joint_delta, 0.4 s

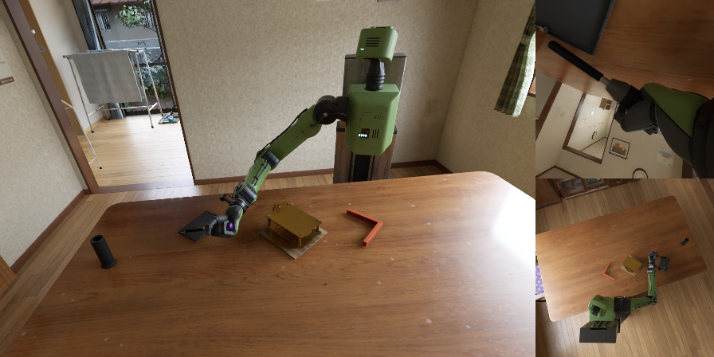R joints 1 48 93 -11 -114, 603 -481 865, 82 -26 51, 56 18 -81, 0, tips 35 63 103, 20 37 68, 5 36 68, -9 33 62. Torso joints 546. Base. Camera 1207 -95 1440, -82 -25 -51, -26 96 -6

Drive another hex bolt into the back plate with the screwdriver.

R482509499510509500t499502499i502509488m500511492r499510490
